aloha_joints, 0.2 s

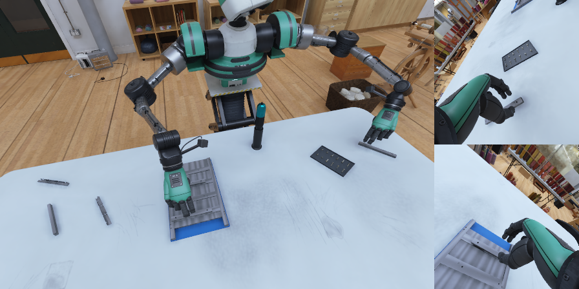R joints 67 55 -55 82 59 -59 24, 647 -334 98, 1 3 -100, 100 1 1, 31, tips 15 24 124, 24 70 125, 6 70 125, -10 40 66, -21 39 60. L joints 55 78 -56 74 120 -61 -70, 500 472 48, 0 0 -100, -63 78 0, 25, tips 15 -27 124, 24 -67 125, 6 -67 125, -10 -40 66, -21 -39 60. Torso joints 209. Base. Camera 994 -287 694, -69 12 -71, 22 97 -5
[0.957, 1.356, -0.979, 1.290, 2.095, -1.061, -1.223, 0.26, 0.015, -0.027, 0.124, 0.024, -0.067, 0.125, 0.006, -0.067, 0.125, -0.010, -0.040, 0.066, -0.021, -0.039, 0.060, 1.172, 0.959, -0.967, 1.431, 1.024, -1.025, 0.421, 0.32, 0.015, 0.024, 0.124, 0.024, 0.070, 0.125, 0.006, 0.070, 0.125, -0.010, 0.040, 0.066, -0.021, 0.039, 0.060, 0.209, 0.000, 0.000, 0.000]

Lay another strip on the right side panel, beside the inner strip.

[0.949, 1.355, -0.981, 1.294, 2.097, -1.051, -1.224, 0.26, 0.015, -0.027, 0.124, 0.024, -0.066, 0.125, 0.006, -0.067, 0.125, -0.011, -0.040, 0.066, -0.021, -0.039, 0.059, 1.172, 0.959, -0.967, 1.431, 1.025, -1.025, 0.420, 0.32, 0.015, 0.024, 0.124, 0.024, 0.070, 0.125, 0.006, 0.070, 0.125, -0.010, 0.040, 0.066, -0.021, 0.039, 0.059, 0.209, 0.000, 0.000, 0.000]
